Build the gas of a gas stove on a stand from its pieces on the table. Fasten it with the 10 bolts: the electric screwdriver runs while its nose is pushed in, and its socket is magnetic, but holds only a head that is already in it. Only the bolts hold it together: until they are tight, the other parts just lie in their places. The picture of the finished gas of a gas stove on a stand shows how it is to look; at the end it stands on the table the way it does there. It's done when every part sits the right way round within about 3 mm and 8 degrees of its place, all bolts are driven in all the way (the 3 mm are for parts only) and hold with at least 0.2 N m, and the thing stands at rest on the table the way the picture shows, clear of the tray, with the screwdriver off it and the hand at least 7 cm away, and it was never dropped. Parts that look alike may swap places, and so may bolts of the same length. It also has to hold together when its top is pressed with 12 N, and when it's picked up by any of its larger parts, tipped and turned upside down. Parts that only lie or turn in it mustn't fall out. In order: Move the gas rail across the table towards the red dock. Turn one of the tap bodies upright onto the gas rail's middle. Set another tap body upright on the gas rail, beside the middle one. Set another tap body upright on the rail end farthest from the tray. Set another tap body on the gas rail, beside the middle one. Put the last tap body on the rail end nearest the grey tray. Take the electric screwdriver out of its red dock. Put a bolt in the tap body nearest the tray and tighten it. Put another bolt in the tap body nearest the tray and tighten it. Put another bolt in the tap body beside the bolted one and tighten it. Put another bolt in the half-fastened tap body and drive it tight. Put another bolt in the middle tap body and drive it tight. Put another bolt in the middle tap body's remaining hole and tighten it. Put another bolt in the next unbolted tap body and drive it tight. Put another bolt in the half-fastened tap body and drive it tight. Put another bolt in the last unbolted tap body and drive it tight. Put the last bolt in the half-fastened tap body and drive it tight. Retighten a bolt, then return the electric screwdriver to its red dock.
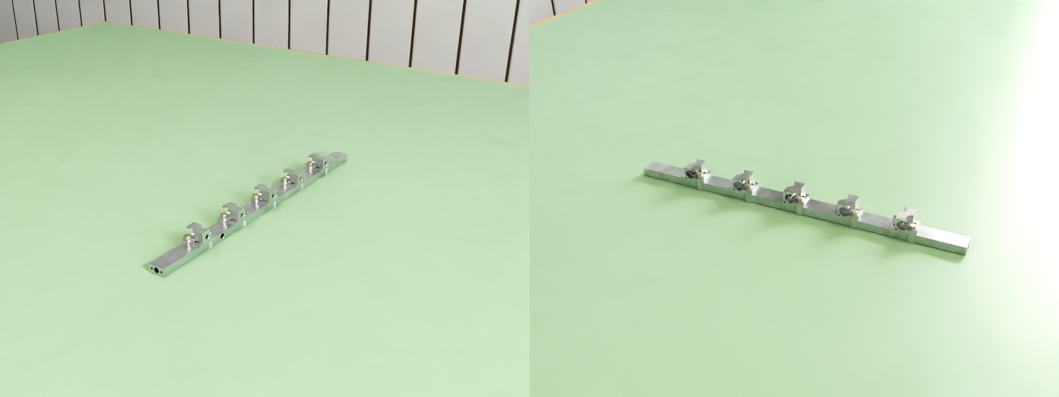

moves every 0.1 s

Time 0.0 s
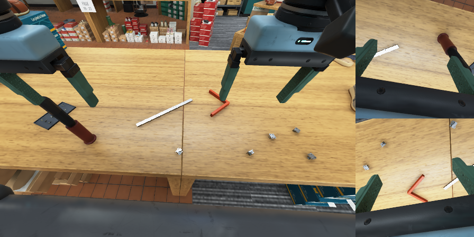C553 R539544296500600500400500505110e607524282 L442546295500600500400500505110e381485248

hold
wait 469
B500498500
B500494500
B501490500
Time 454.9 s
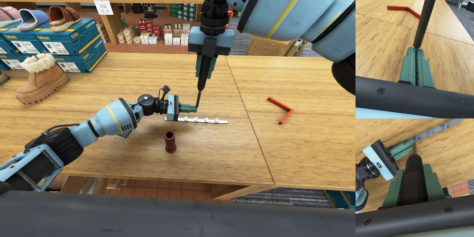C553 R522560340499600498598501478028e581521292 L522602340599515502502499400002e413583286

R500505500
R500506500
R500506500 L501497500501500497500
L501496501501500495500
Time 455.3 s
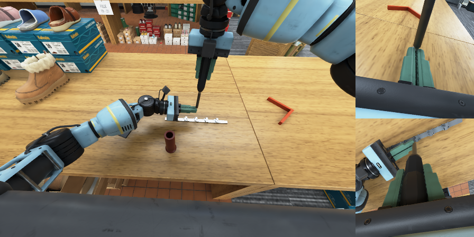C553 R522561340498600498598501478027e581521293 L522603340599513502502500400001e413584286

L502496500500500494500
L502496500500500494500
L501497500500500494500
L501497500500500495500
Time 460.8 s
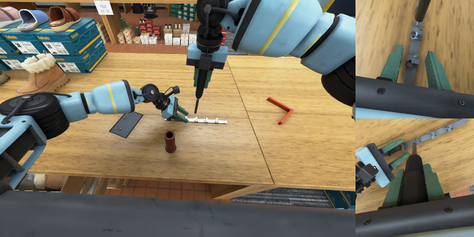C553 R522572341499600498598501478028e582526293 L513618340574567495493500400035e413560297

R499520499 L500509500500500502497
R500514500 L500506500
R500510500 L501502499500500500467
R499505500
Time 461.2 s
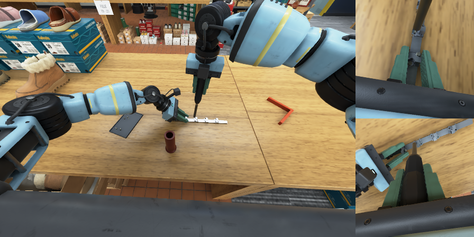C553 R522578341499600498598501478028e583530294 L513620340574567495493500400019e414561297

hold
hold
hold
hold
hold
L500499500
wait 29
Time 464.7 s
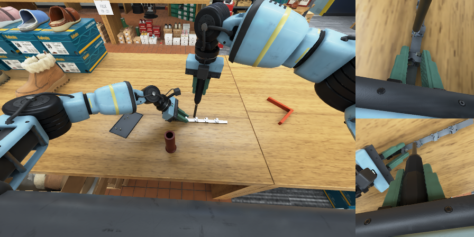C553 R521578341499600498598501478028e582530294 L513620340574567495493500400019e414560297

R501500499e501496499
R502501499
R502501499
R501503499
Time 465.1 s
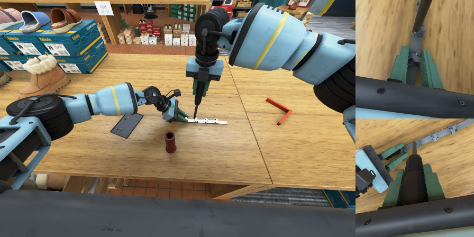C553 R522581341499600498598501478028e583531294 L513622340574567495493500400019e415562297

R500501500
R500502500
R500503500
R500503500
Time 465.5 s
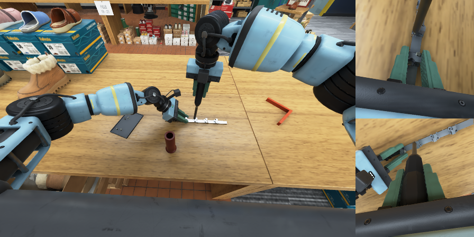C553 R522582341499600498598501478028e583532294 L513622340574568495493500400019e415562297

R500503500
R500503500
hold
R500499500 L500500500
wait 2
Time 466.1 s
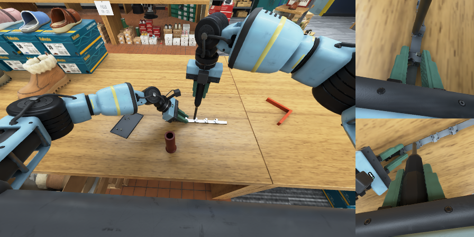C553 R522583341499600498598501478028e583532294 L513622341574567495493500400019e415562297

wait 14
R500501499
R500504499500500499500
R500506500
R501507500
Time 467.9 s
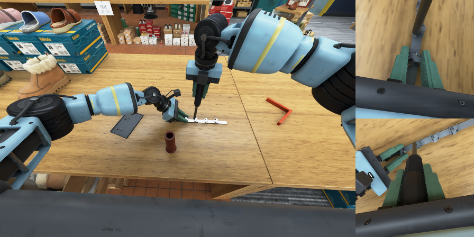C553 R522583341499600499598501478028e583533294 L513622341574567495493500400019e415562298

hold
R501505500
R501506500
hold
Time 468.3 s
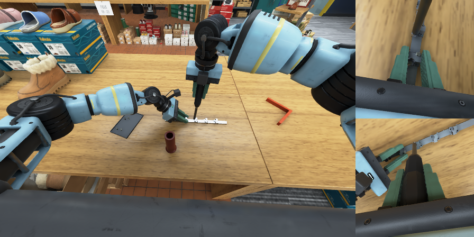C553 R522584341499600498598501478028e583533294 L513622341574567495493500400019e415562298

R500506500
R501507500
hold
hold
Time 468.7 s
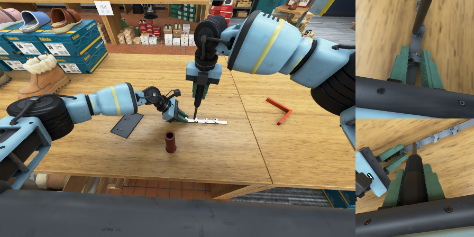C553 R522584341499600498598501478028e583533294 L513622341574567495493500400019e415562298

hold
R500507500
hold
hold
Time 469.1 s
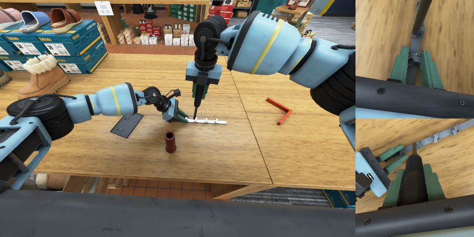C553 R522584341499600498598501478028e583533294 L513622341574567495493500400019e415562298

R501507500
hold
hold
hold
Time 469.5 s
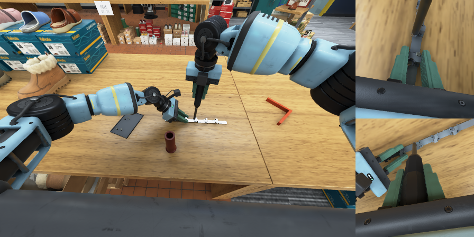C553 R522584341499600498598501478028e583533294 L513622341574567495493500400019e415562298

R501507500
hold
R501507500
hold
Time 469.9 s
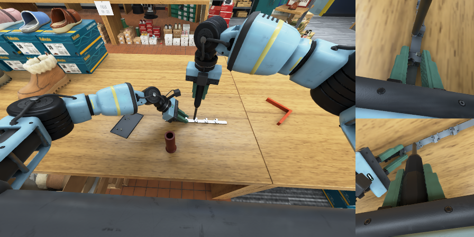C553 R522585341499600498598501478028e583533294 L513622341574567495493500400019e415562298

hold
R501507500
hold
R501507500
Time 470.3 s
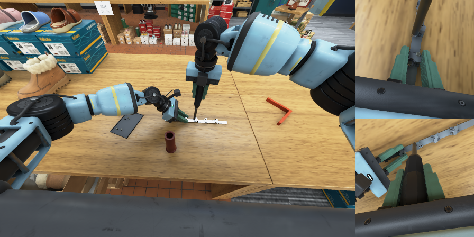C553 R522585341499600498598501478028e583533294 L513622341574567495493500400019e415562298

hold
R501507500
hold
R501507500
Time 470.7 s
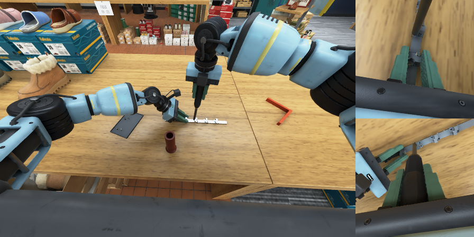C553 R522585341499600498598501478028e583533294 L513622341574567495493500400019e415562298

hold
hold
R501508500
hold
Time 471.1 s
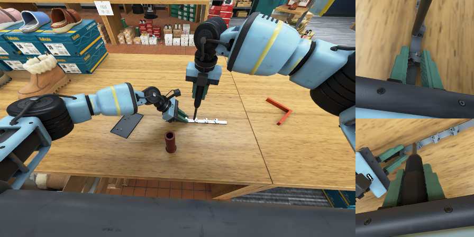C553 R522585341499600498598501478028e583533294 L513622341574567495493500400019e415562298

hold
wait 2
Re499527501
R501507500
hold
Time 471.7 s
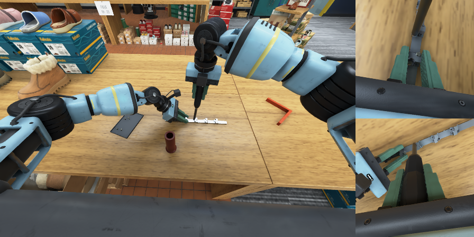C553 R522585341499600499598501478028e583539295 L513622341574567495493500400019e415562298

hold
hold
hold
hold
R501503500
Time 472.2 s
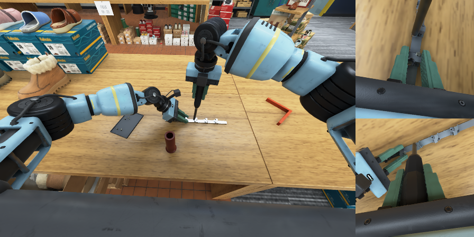C553 R522585341499600498598501478028e583540295 L513622341574567495493500400019e415562298

R501497499
R501491499
R500487500
R500475500
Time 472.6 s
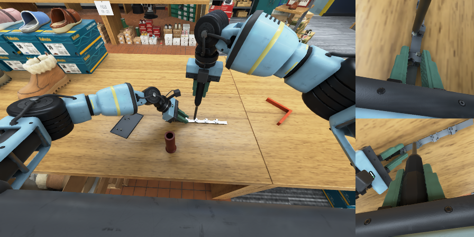C553 R522580341499600498598500478028e583538295 L513622340574567495493500400019e415562297

R500466499
R501459498e499473498
R504455497e500465496
R507461495e504466493
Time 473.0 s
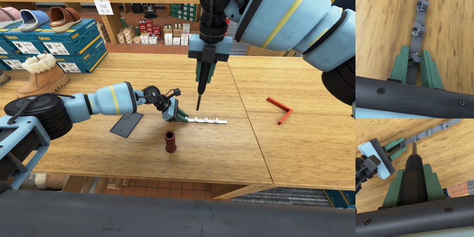C553 R523562340499600498598500478028e582527294 L513622341574568495493500400019e415562298

R509473494
R509491493 L500502499500500500515
L500500500500500500513
hold
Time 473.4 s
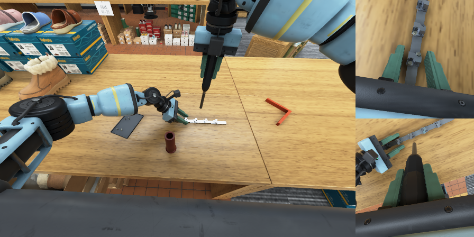C553 R526559338499600498598500478028e585522292 L513623341574568495493500400032e415562297

hold
L499495500499499500500
L497487500498498501500
L494480501494494504500
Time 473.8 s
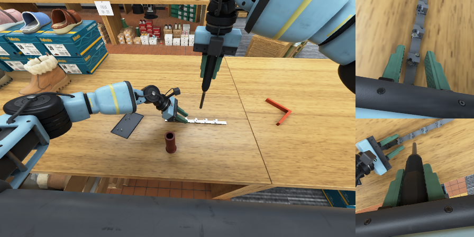C553 R526559338499600498598500478028e585522292 L512620341573568495496497400032e414561298

L491475501488488507503
L486476501483482510495
L479483501482480511500
L473490501482479511491
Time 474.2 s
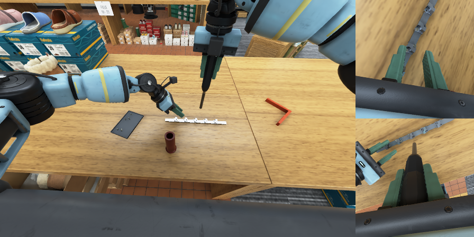C553 R526559338499600498598500478028e585522292 L504611342563577496525475406026e411547299

L468494501483478511500
L467497501484477511500
L466499501484476511500
L465499501485476511495
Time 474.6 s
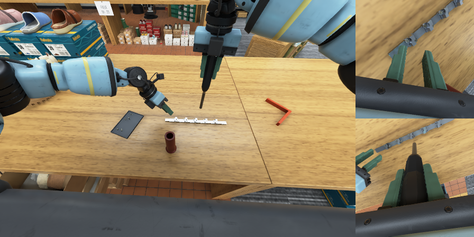C553 R526559338499600498598500478028e585522292 L490610342552586496560461430021e406537298

L464499501487476511500
L462501501488475511500e492478494
L462501501488475511500
L462500501489474511496
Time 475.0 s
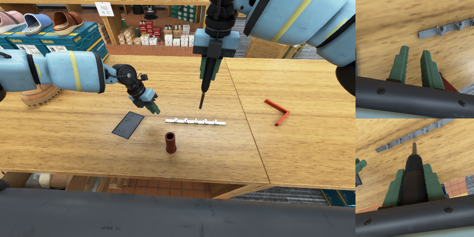C553 R526561339499600498598500478028e585523293 L473612343538592497586463466017e403530296

L462502499490474511500e488491493
L463499500492473511500e486496492
Re500499499 L463501500492473511500e486499492
L464501501494473510496e486503493
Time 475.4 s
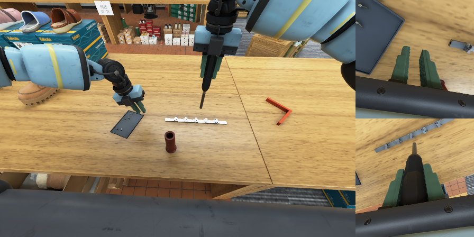C553 R526558338499600498598500478028e585521292 L457609342524597498597476508013e397525292

L465501503495472510500e488503493
Re500501500 L466506502495472511500e491505495
L469508501496472511500
L476510503499473510496e497504499
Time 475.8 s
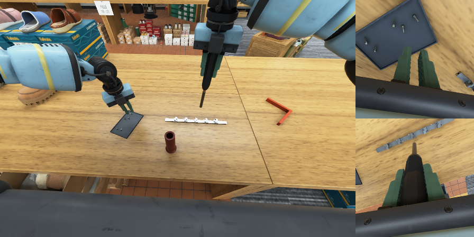C553 R526558338499600498598500478028e585520292 L442611343509600500587492549007e392526289

L484521499499475509500e501514503
Re500500500 L492521500499480507500
L496517500500488504500e505508505
Re501495499 L499509501501495502500
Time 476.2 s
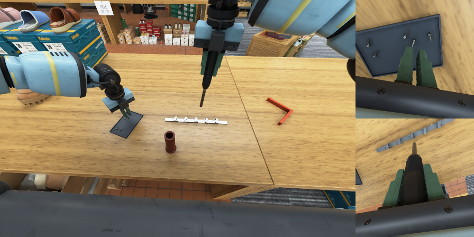C553 R526557337499600498598500478028e585519291 L439618343500600500572500569007e394527290

L498510497e500507501
L501499502
L499504497
hold
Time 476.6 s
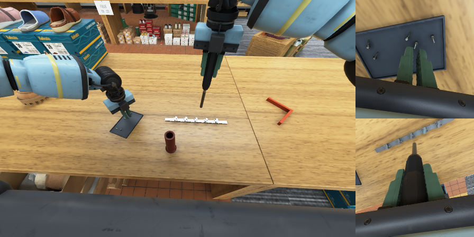C553 R526557338499600498598500478028e585520291 L439619343500600500572500569007e394530290

hold
hold
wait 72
L500504500500501500500
L500509500500502500500
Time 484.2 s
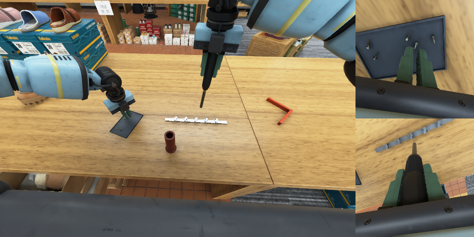C553 R526557338499600498598500478028e585520292 L439620343500600500572500569007e394530291

L500510500500502500500
L500508500
hold
hold
